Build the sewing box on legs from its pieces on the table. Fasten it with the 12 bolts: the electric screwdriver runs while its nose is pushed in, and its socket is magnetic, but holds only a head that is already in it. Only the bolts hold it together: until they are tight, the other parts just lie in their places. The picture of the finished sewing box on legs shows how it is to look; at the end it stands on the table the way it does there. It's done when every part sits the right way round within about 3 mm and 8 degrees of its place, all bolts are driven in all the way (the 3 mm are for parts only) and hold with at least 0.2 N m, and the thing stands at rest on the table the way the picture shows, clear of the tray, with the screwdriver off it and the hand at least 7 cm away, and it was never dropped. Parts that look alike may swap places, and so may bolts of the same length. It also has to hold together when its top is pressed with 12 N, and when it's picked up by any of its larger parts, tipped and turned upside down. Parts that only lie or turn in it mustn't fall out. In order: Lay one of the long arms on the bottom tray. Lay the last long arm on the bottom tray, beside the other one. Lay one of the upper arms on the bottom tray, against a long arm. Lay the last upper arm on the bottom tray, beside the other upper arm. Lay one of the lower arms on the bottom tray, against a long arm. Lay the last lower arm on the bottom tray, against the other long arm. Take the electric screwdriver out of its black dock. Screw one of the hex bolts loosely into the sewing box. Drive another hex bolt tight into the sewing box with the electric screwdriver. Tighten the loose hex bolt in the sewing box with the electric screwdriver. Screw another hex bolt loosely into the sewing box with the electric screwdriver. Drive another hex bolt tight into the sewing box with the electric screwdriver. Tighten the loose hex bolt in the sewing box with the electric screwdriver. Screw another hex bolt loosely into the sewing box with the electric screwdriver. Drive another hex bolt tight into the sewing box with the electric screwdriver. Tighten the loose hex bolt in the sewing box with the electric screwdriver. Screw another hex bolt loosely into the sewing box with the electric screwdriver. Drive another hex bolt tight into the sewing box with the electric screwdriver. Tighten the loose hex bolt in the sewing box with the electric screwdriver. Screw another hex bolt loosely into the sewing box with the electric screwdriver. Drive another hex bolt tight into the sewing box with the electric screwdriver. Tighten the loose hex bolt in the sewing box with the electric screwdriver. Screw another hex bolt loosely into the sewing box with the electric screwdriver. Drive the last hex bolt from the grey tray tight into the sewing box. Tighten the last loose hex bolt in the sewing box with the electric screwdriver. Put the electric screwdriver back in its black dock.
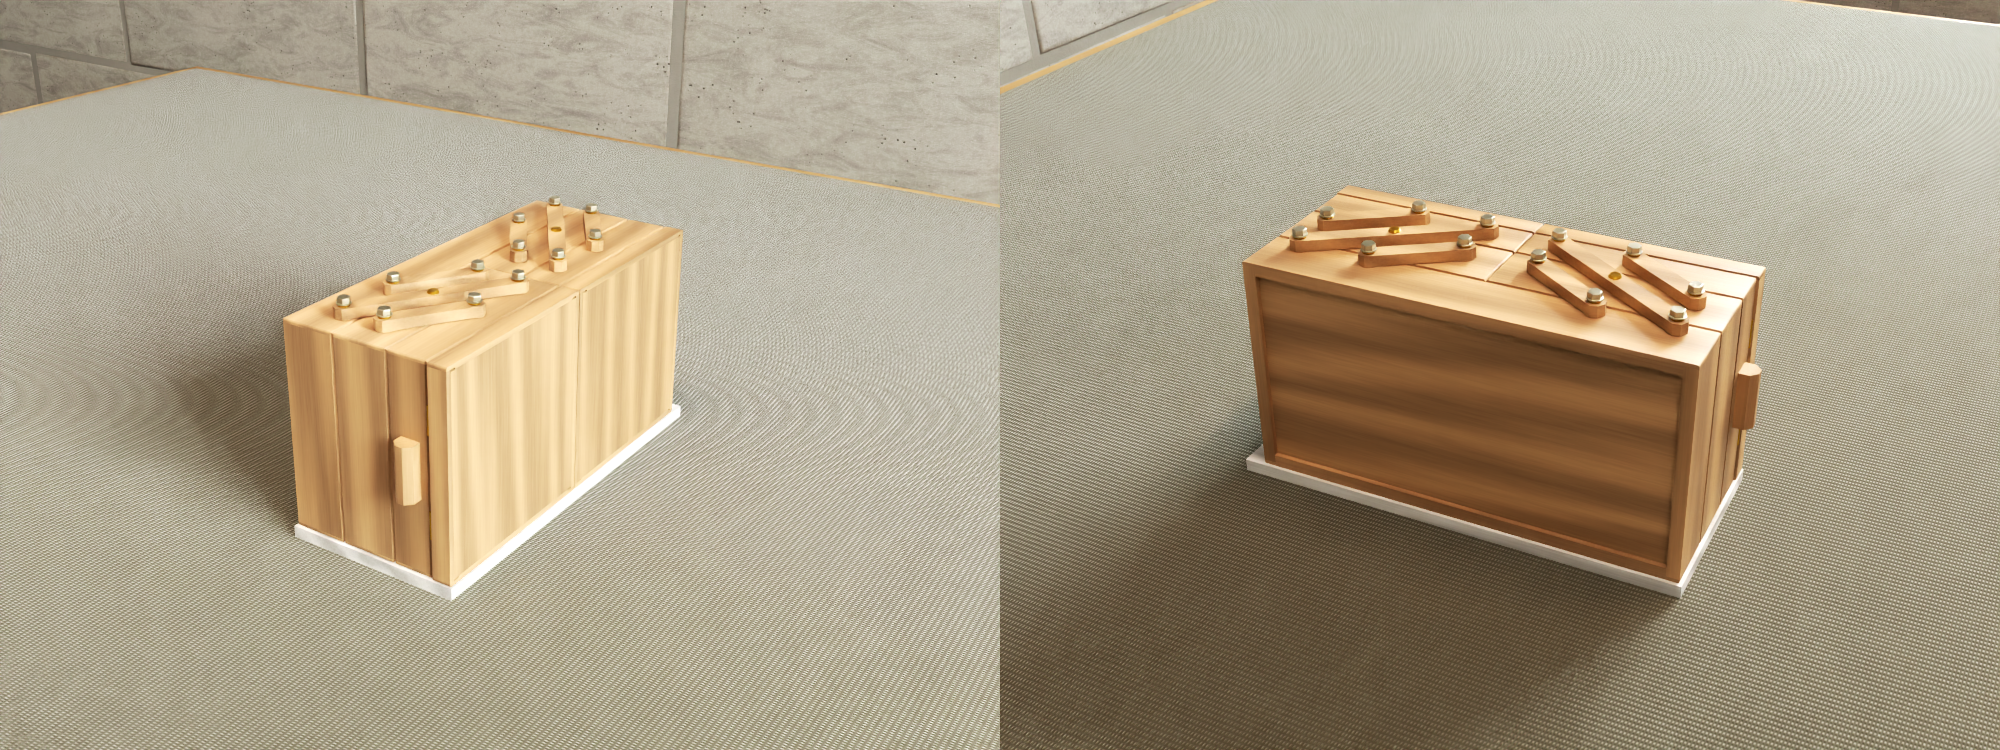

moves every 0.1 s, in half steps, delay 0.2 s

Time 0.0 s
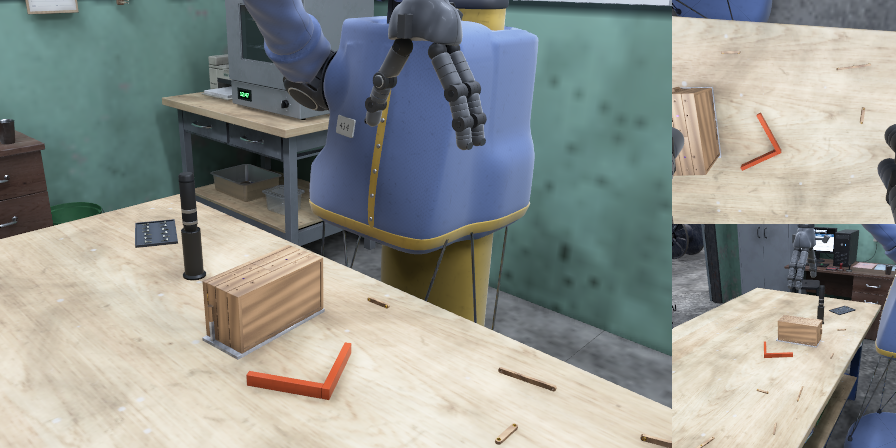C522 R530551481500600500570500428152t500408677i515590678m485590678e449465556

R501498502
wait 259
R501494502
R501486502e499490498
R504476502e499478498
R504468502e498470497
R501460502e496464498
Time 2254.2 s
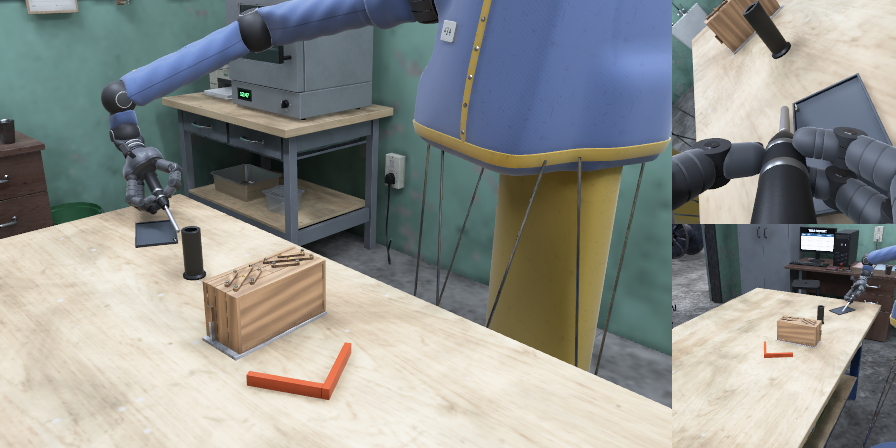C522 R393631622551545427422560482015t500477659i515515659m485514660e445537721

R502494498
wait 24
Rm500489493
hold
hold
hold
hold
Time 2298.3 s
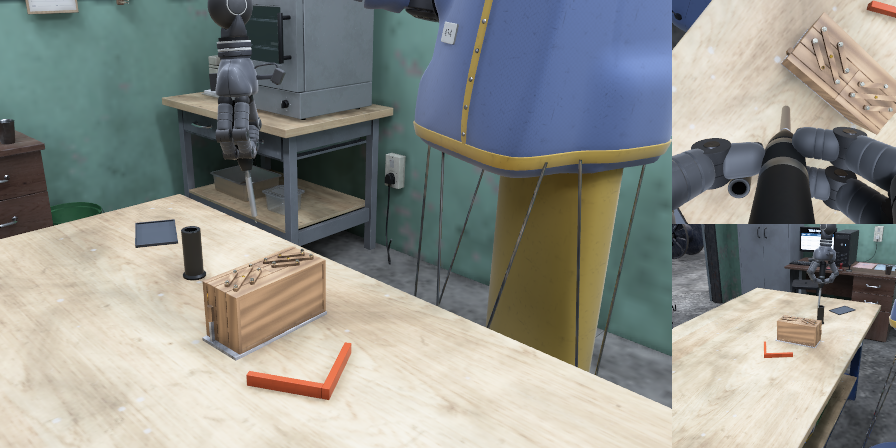C522 R463579529504600494486495401015t500476659i515515658m485514660e421478637

R559500431514502506500e538440369
R549504443512500506500t500512494e538452389
R533518462510500506500e533462416
R516514482e523472454
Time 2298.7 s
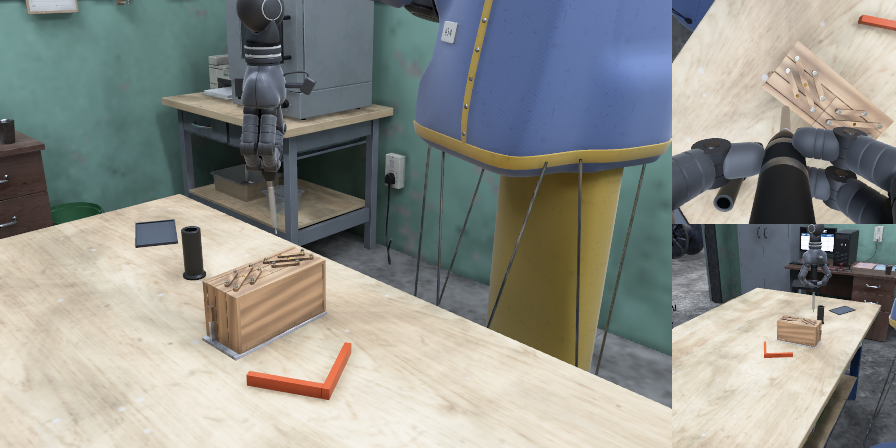C522 R473580517500600503485503401015t500476659i515515658m485514660e429466608

R506504494
R502498500500500500500
hold
hold
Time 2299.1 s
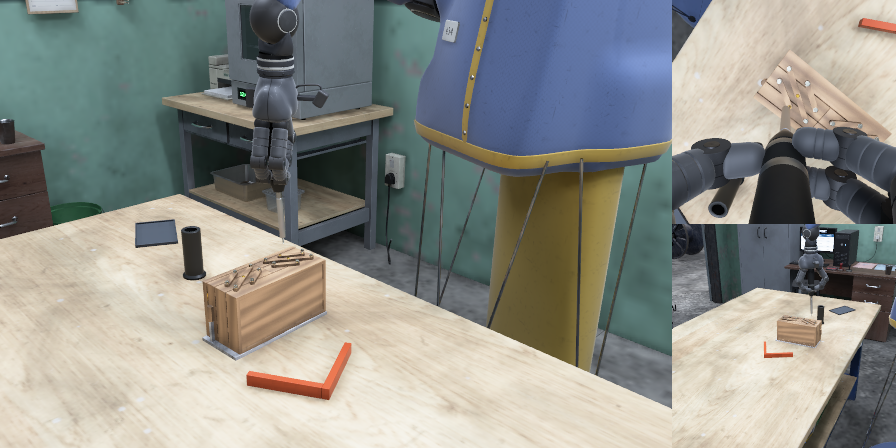C522 R475582515499600506485506401015t500476659i515515658m485514660e432462602

hold
hold
R502496500
hold
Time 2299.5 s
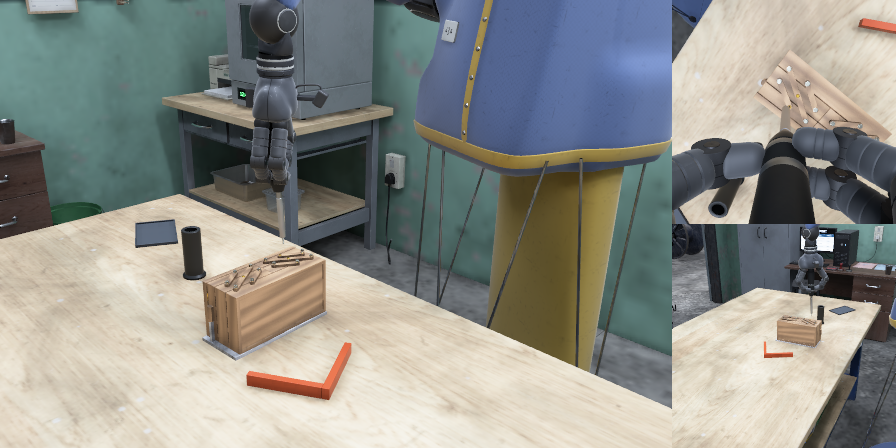C522 R475582514499600506485506401015t500476659i515515658m485514660e432462602

hold
hold
hold
hold
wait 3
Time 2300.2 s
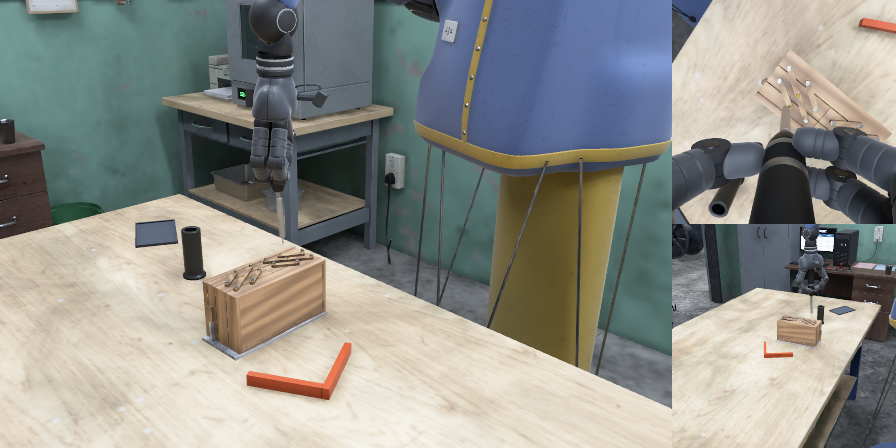C522 R475582514499600506485506401015t500476659i515515658m485514660e432462602

hold
hold
hold
hold
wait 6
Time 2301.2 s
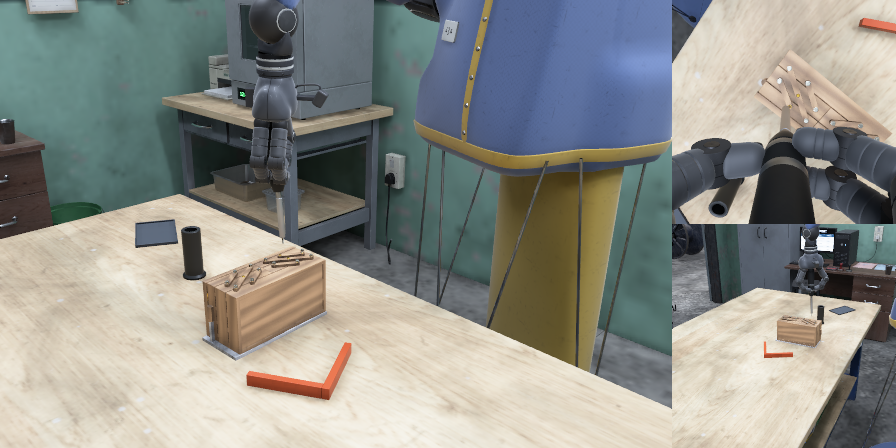C522 R475582514499600506485506401015t500476659i515515658m485514660e432462602

hold
hold
hold
hold
hold
hold
hold
hold
hold
Rm500489494
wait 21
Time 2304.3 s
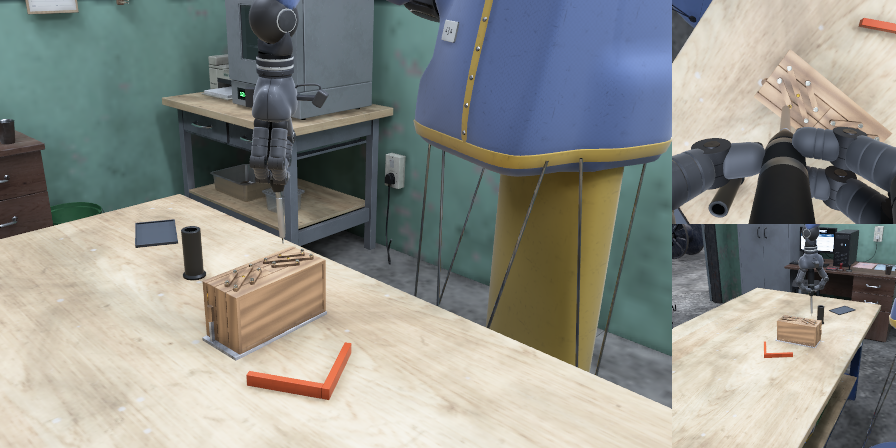C522 R475582514499600506485506401015t500476659i515515658m485514660e432462602

hold
hold
hold
hold
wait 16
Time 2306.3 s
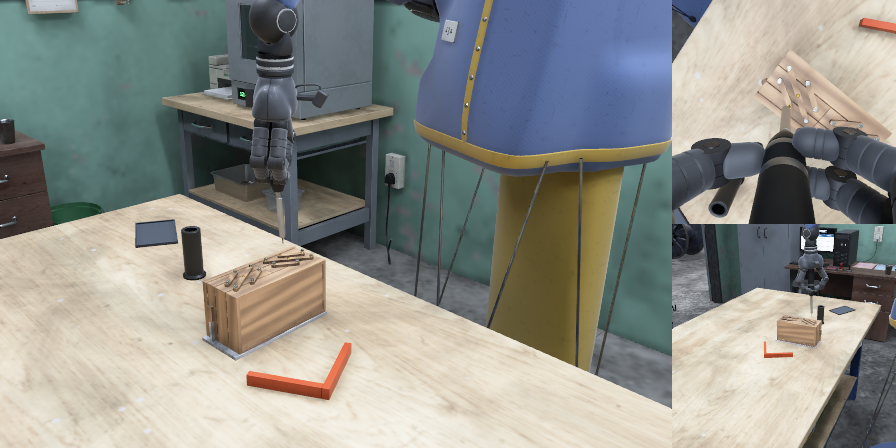C522 R475582514499600506485506401015t500476659i515515658m485514660e432462602

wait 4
Rt500512495
hold
hold
Rt500512494
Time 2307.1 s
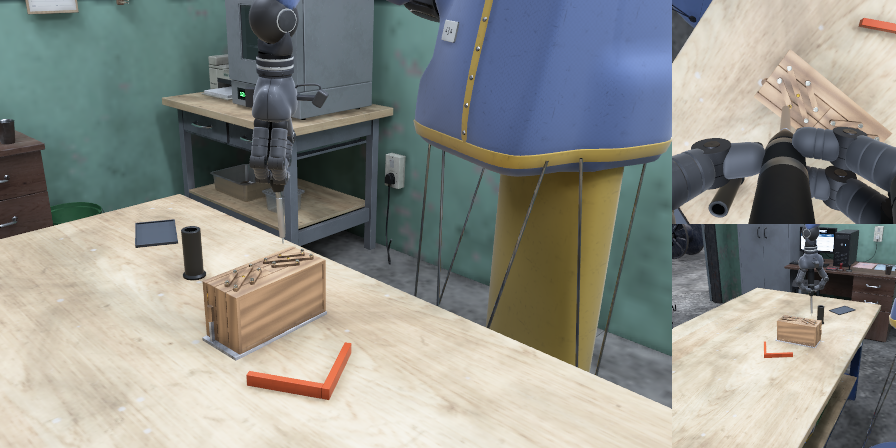C522 R475582514499600506485506401015t500476659i515515658m485514660e432462602

hold
hold
hold
hold
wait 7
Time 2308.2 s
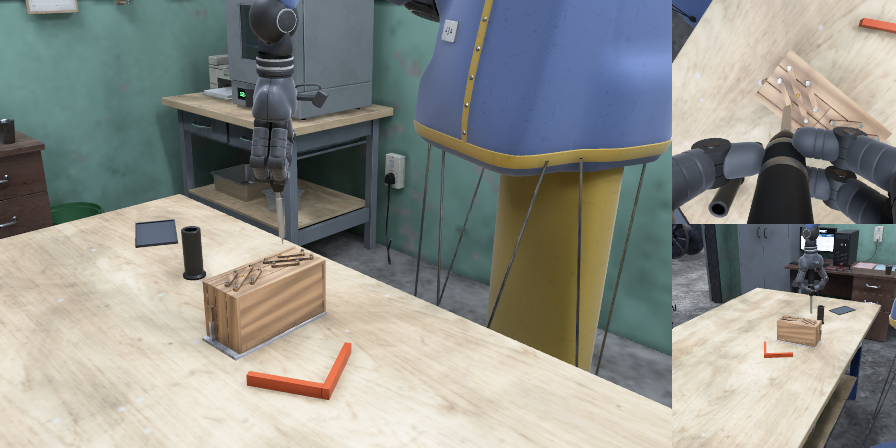C522 R475582514499600506485506401015t500476659i515515658m485514660e432462602

hold
hold
hold
hold
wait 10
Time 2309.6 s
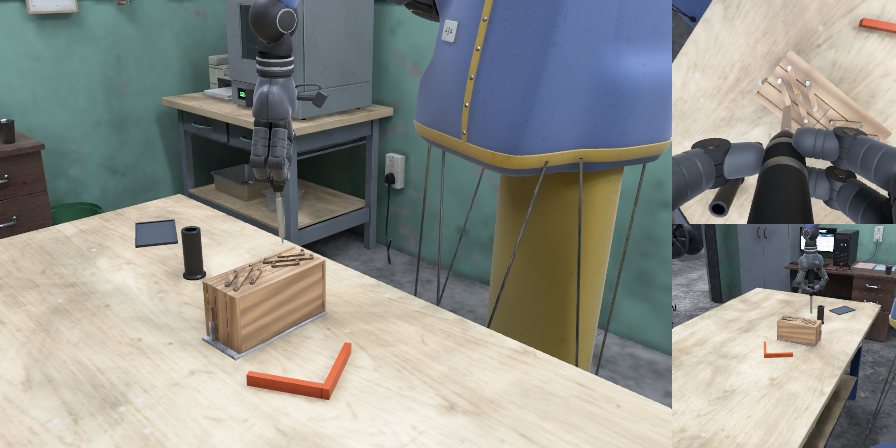C522 R475582514499600506485506401015t500476659i515515658m485514660e432462602

hold
hold
hold
hold
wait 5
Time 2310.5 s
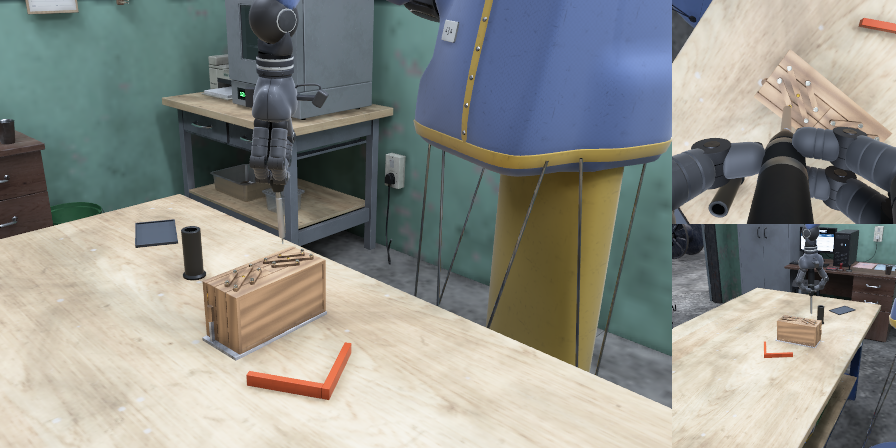C522 R475582514499600506485506401015t500476659i515515658m485514660e432462602

hold
hold
hold
hold
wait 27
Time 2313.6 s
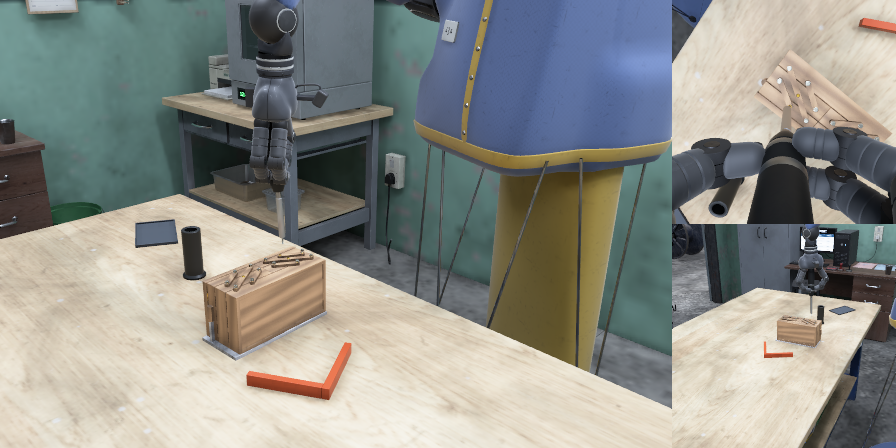C522 R475582514499600506485506401015t500476659i515515658m485514660e432462602

hold
hold
hold
hold
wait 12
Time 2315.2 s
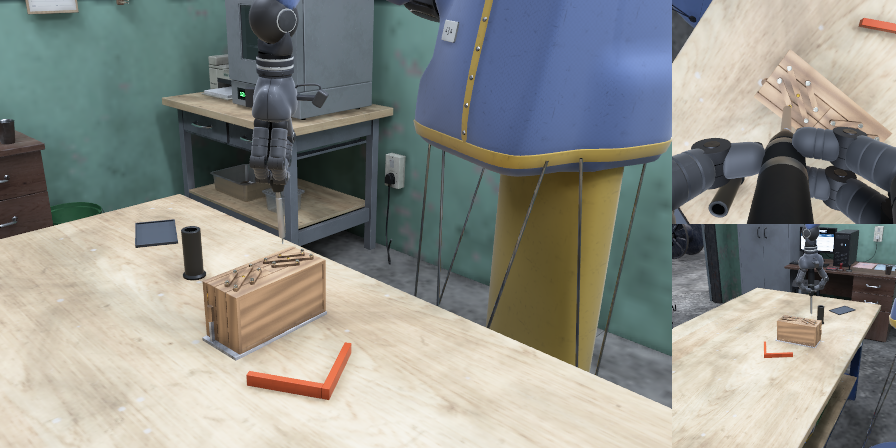C522 R475582514499600506485506401015t500476659i515515658m485514660e432462602

hold
hold
hold
hold
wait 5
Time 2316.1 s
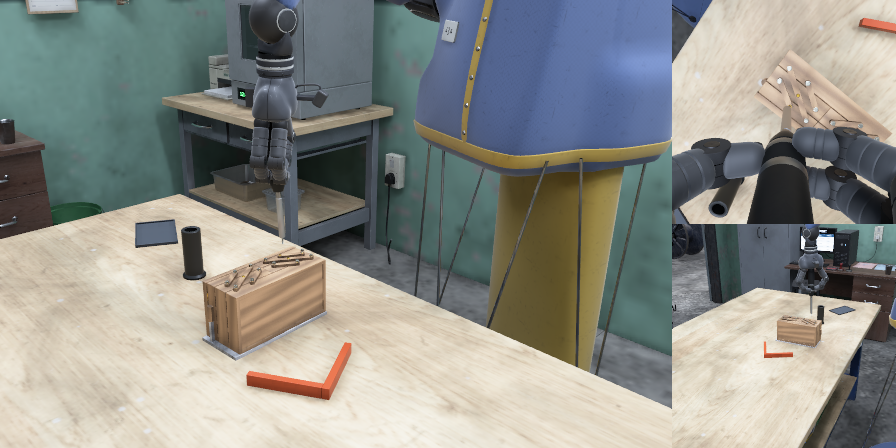C522 R475582514499600506485506401015t500476659i515515658m485514660e432462602

hold
hold
hold
hold
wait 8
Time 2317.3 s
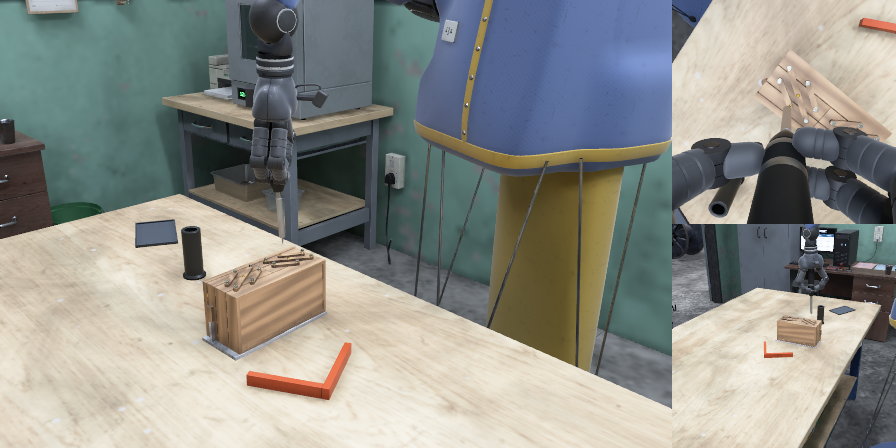C522 R475582514499600506485506401015t500476659i515515658m485514660e432462602

hold
hold
hold
hold
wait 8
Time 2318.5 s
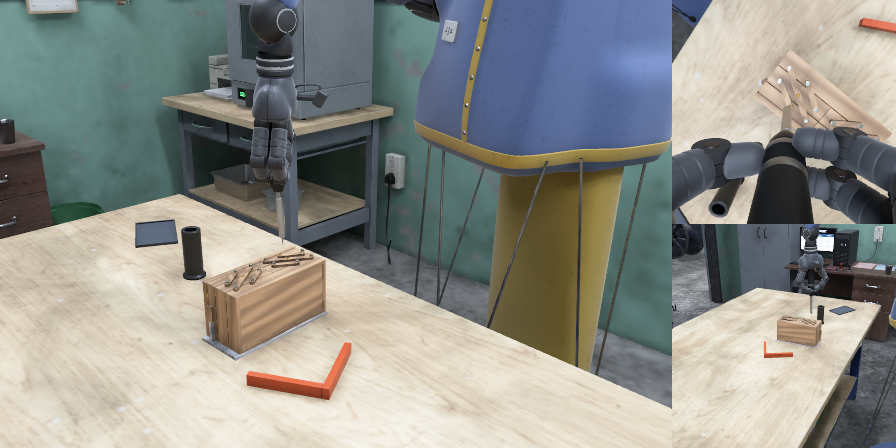C522 R475582514499600506485506401015t500476659i515515658m485514660e432462602

hold
hold
hold
hold
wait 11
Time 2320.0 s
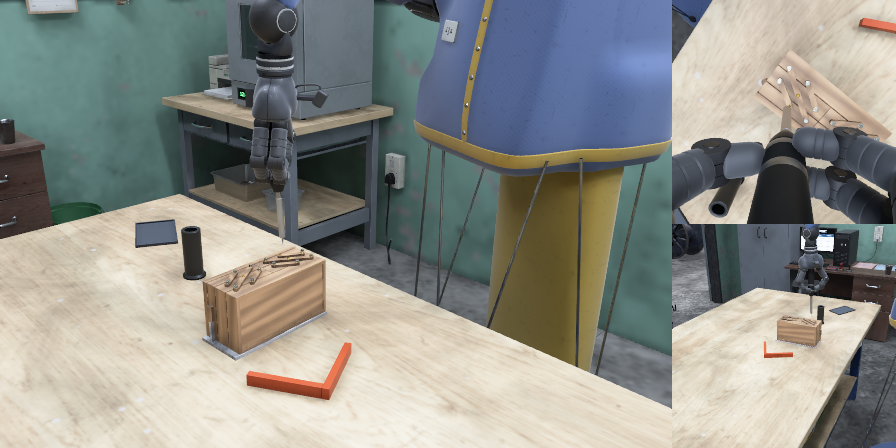C522 R475582514499600506485506401015t500476659i515515658m485514660e432462602

hold
hold
hold
hold
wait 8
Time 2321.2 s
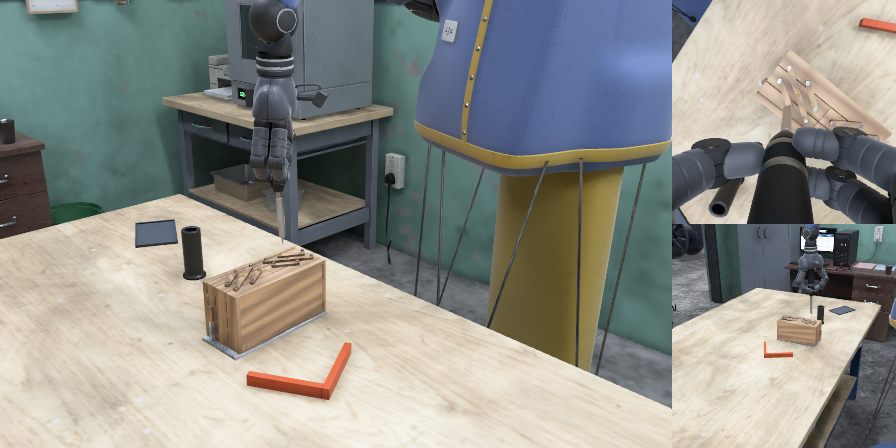C522 R475582514499600506485506401015t500476659i515515658m485514660e432462602

hold
hold
hold
hold
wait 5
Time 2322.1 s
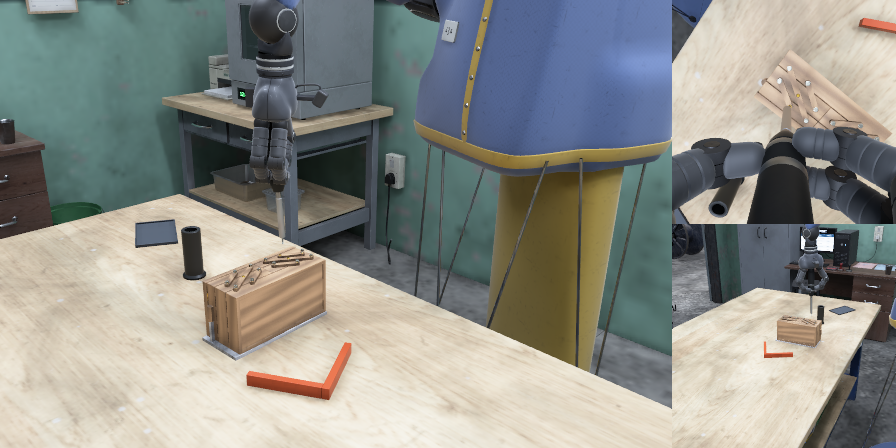C522 R475582514499600506485506401015t500476659i515515658m485514660e432462602

hold
hold
hold
hold
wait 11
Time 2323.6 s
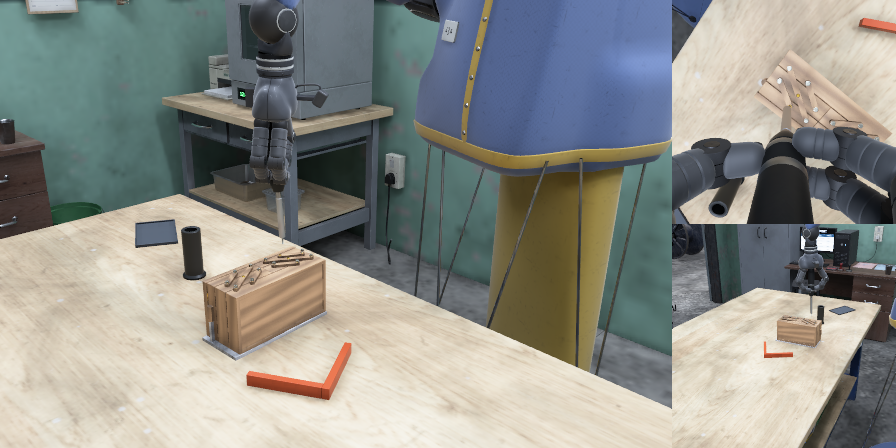C522 R475582514499600506485506401015t500476659i515515658m485514660e432462602

hold
hold
hold
hold
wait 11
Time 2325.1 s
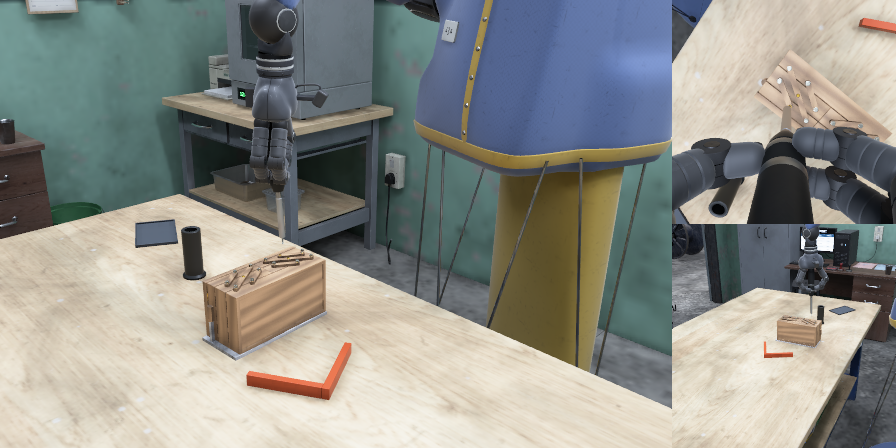C522 R475582514499600506485506401015t500476659i515515658m485514660e432462602

hold
hold
hold
hold
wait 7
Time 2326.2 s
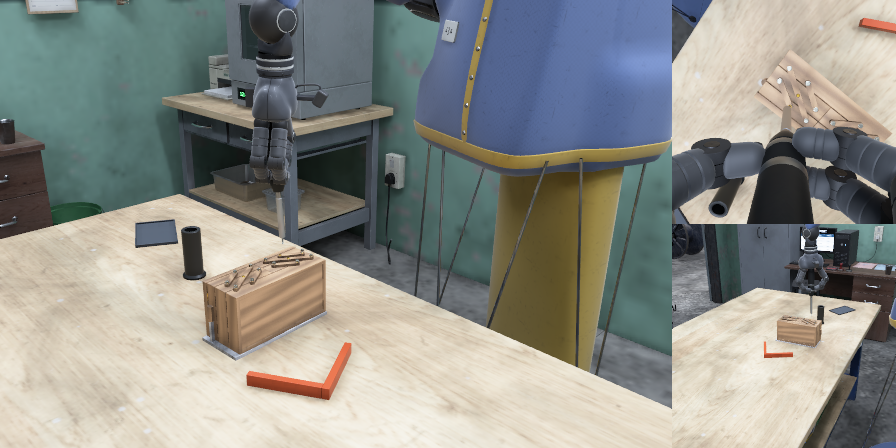C522 R475582514499600506485506401015t500476659i515515658m485514660e432462602

hold
hold
hold
hold
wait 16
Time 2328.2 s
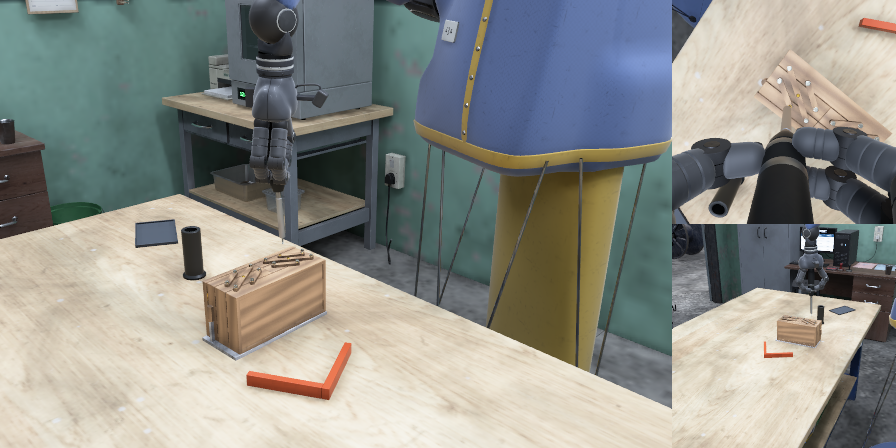C522 R475582514499600506485506401015t500476659i515515658m485514660e432462602

hold
hold
hold
hold
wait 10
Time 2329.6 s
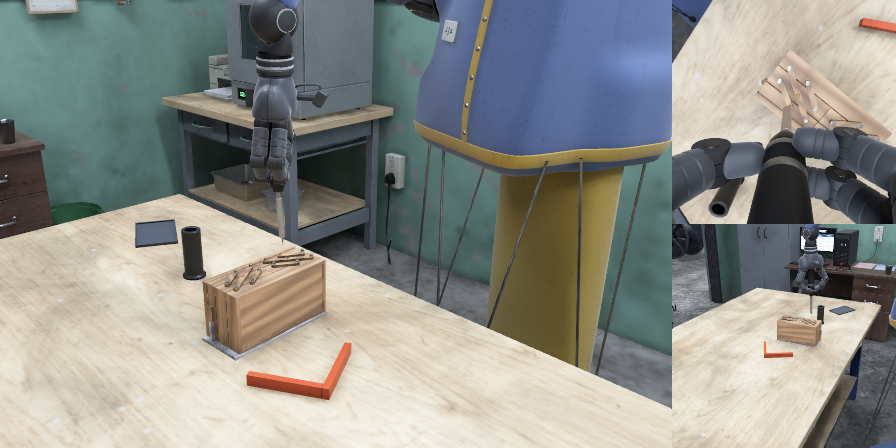C522 R475582514499600506485506401015t500476659i515515658m485514660e432462602

R502498498
R500506498e504496498
R498514496m500490495e506488496
R498514496e506488494
R496510496e506490496
R500506498
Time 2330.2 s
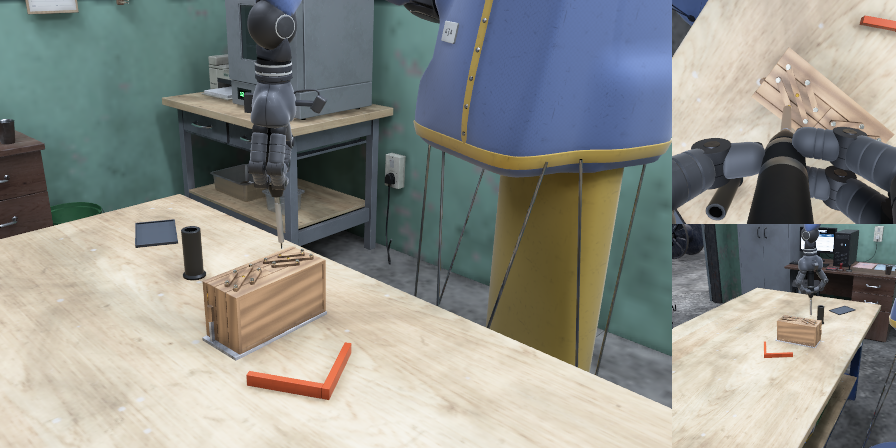C522 R473586514499600506485506401015t500476659i515515658m485514660e434460600

hold
hold
hold
hold
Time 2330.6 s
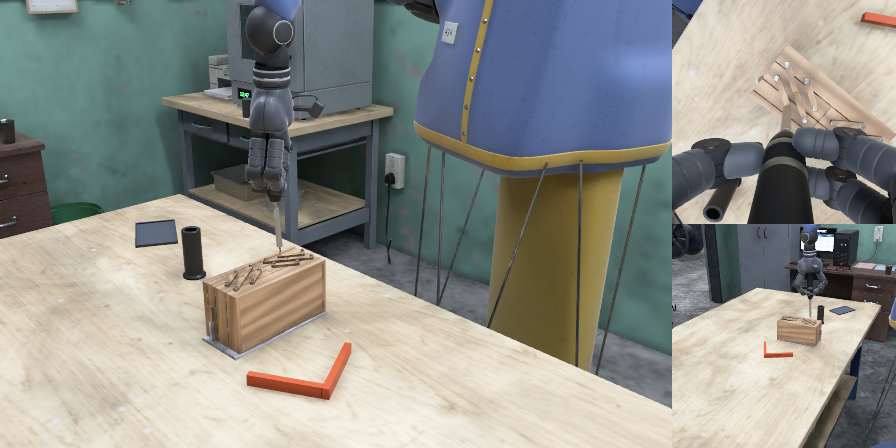C522 R473587514499600506485506401015t500476659i515515658m485514660e434459600

hold
hold
hold
hold
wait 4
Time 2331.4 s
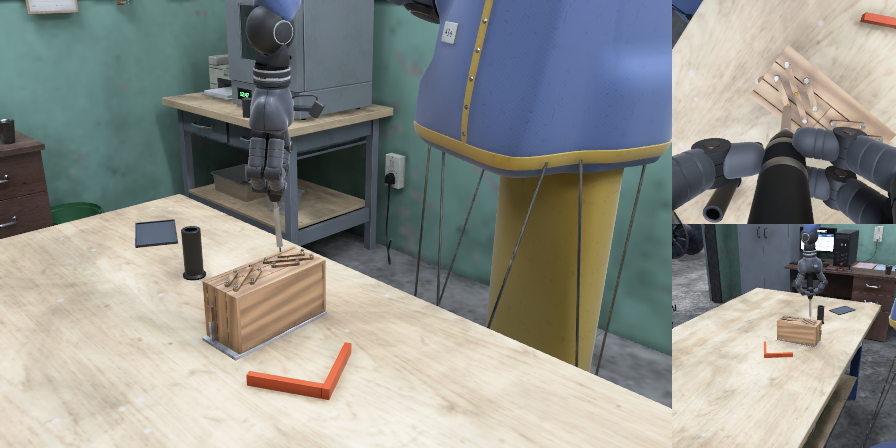C522 R473587514499600506485506401015t500476659i515515658m485514660e434459600

hold
hold
hold
hold
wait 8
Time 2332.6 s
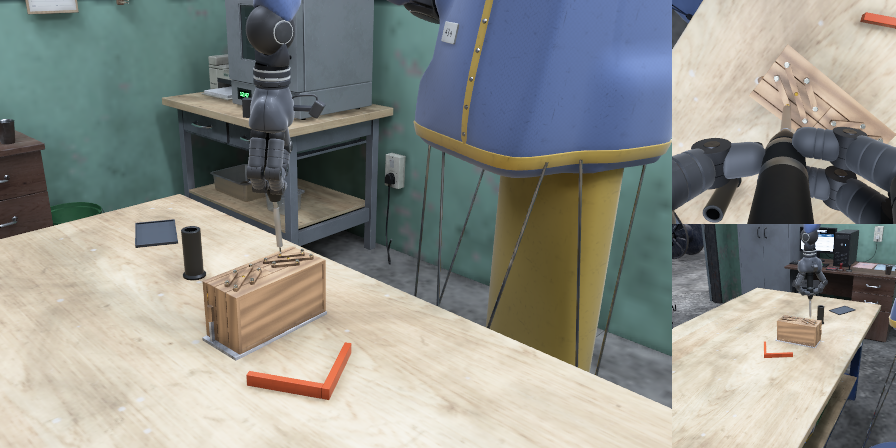C522 R473587514499600506485506401015t500476659i515515658m485514660e434459600

hold
hold
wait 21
Rm500489494
hold
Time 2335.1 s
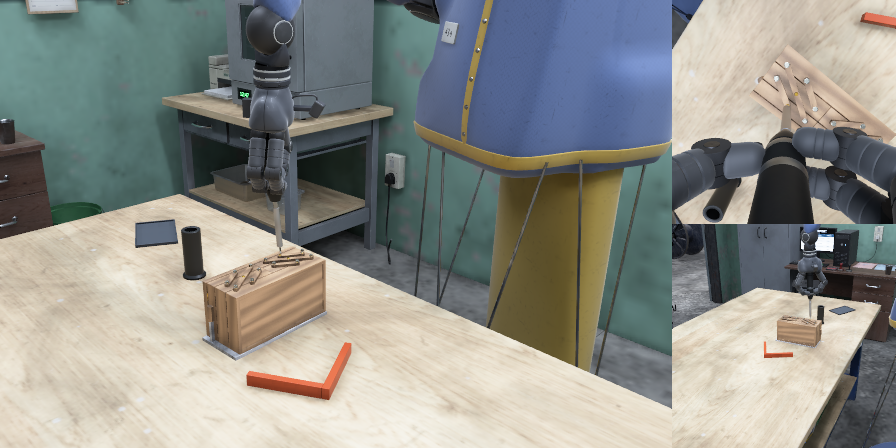C522 R473587514499600506485506401015t500476659i515515658m485514660e434459600

hold
hold
hold
hold
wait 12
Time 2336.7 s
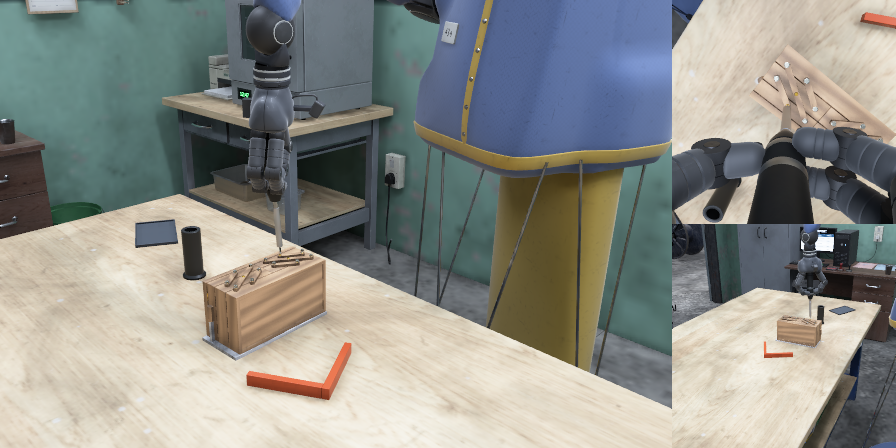C522 R473587514499600506485506401015t500476659i515515658m485514660e434459600

hold
hold
hold
hold
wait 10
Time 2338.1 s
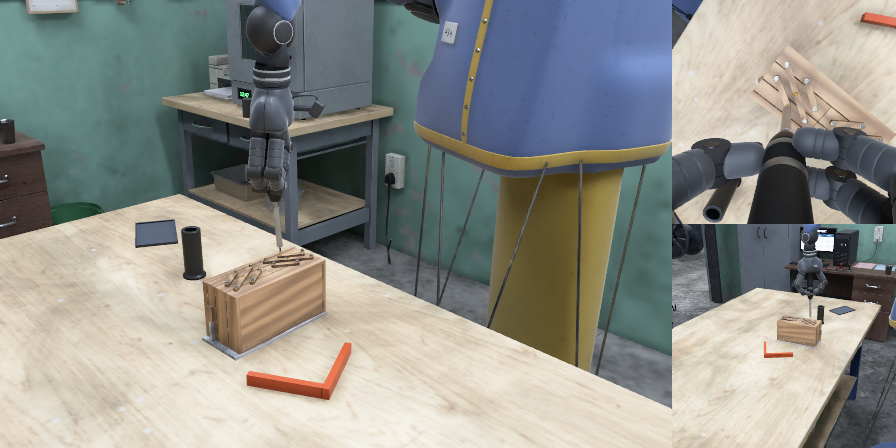C522 R473587514499600506485506401015t500476659i515515658m485514660e434459600

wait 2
R502498498
R500500498
R502502498
R502504498
hold
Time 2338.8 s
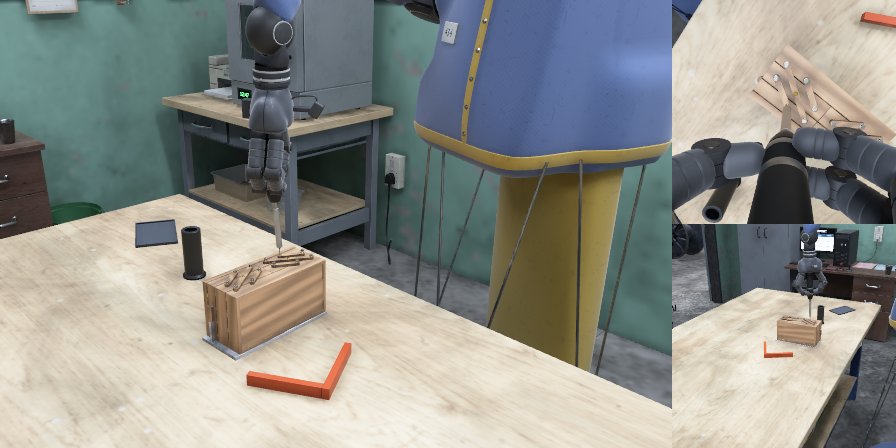C522 R473587514499600506485506401015t500476659i515515658m485514660e434460600

R504498500
hold
hold
hold
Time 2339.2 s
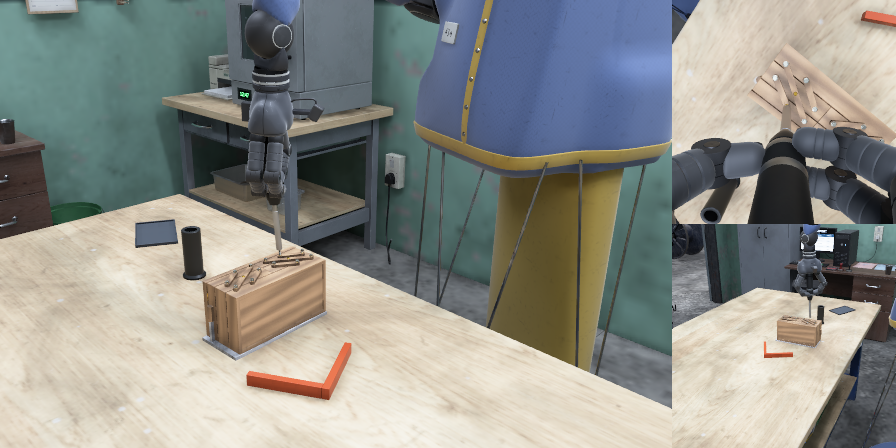C522 R473588514499600506485506401015t500476659i515515658m485514660e434460600

hold
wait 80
R502500500
R502502502
R502504502
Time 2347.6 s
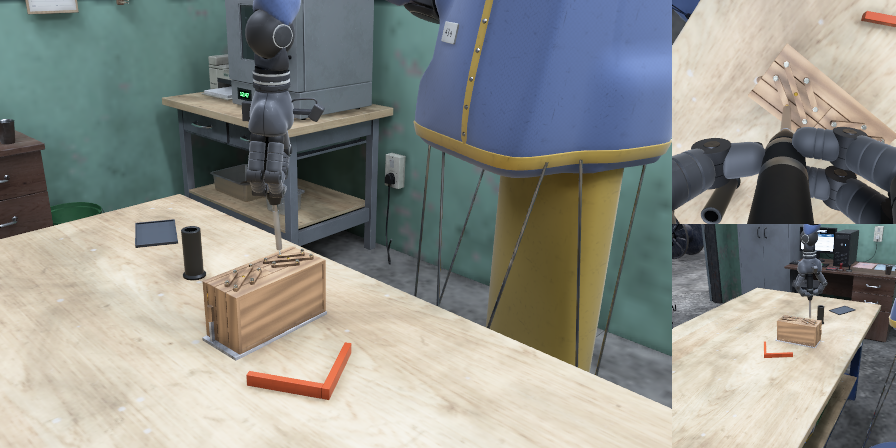C522 R473588514499600506485506401015t500476659i515515658m485514660e434460600

R504504500
hold
hold
hold
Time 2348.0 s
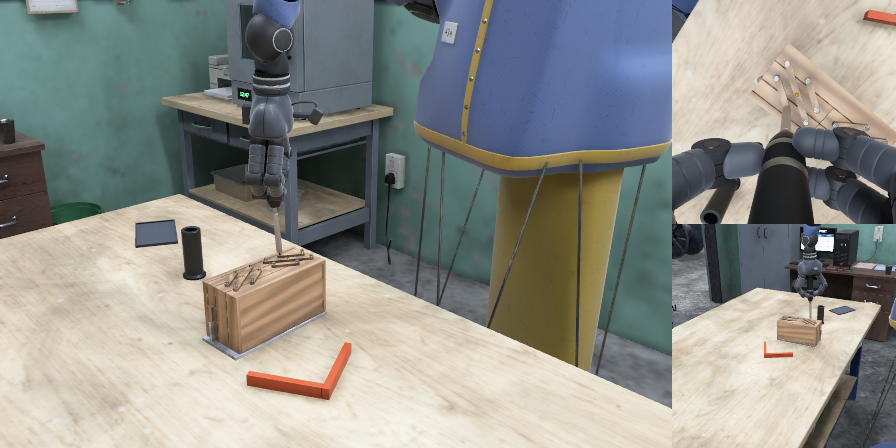C522 R473589514499600506485506401015t500476659i515515658m485514660e433461600

hold
hold
hold
hold
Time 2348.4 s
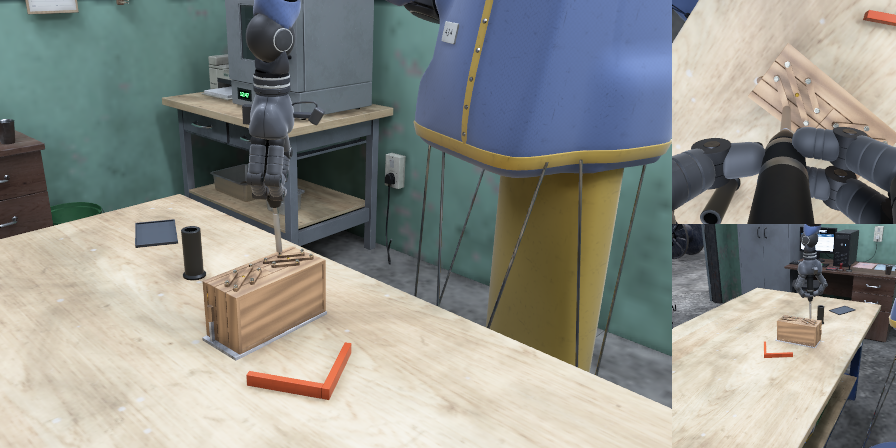C522 R473589514499600506485506401015t500476659i515515658m485514660e433461600

hold
hold
hold
hold
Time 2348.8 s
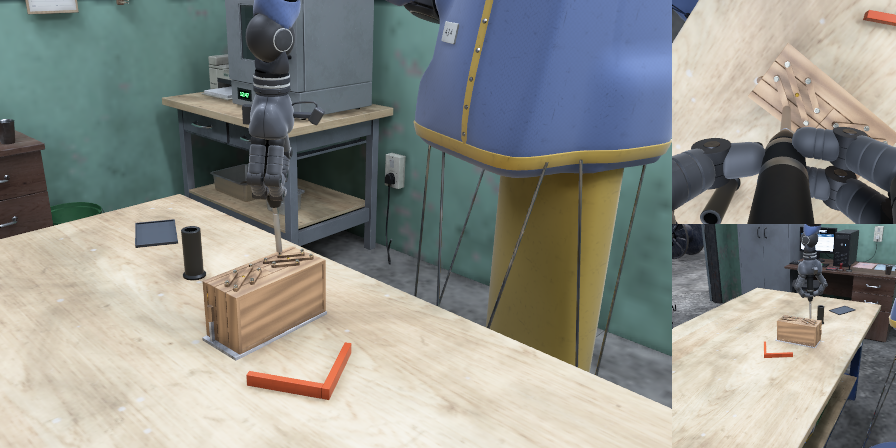C522 R473589514499600506485506401015t500476659i515515658m485514660e433461600

hold
hold
hold
hold
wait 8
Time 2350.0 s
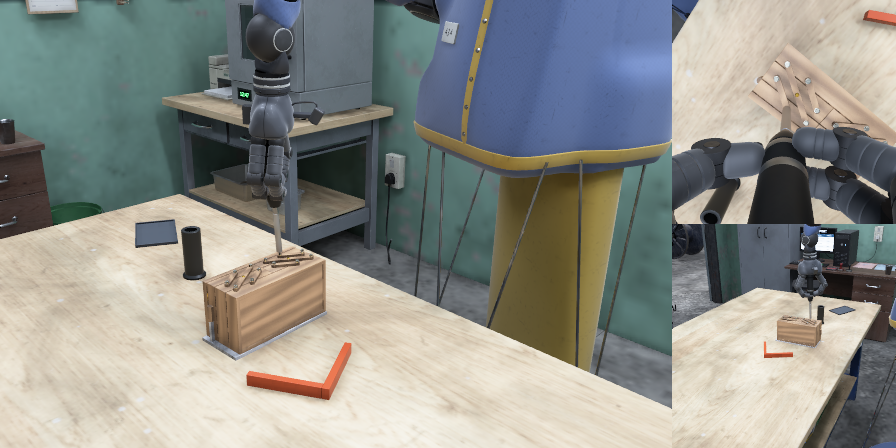C522 R473589514499600506485506401015t500476659i515515658m485514660e433461600

hold
hold
hold
hold
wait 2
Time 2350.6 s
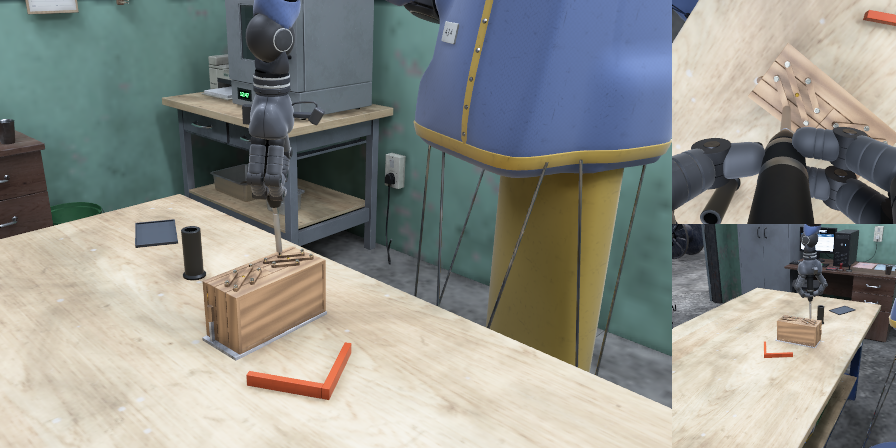C522 R473589514499600506485506401015t500476659i515515658m485514660e433461600

hold
hold
hold
hold
hold
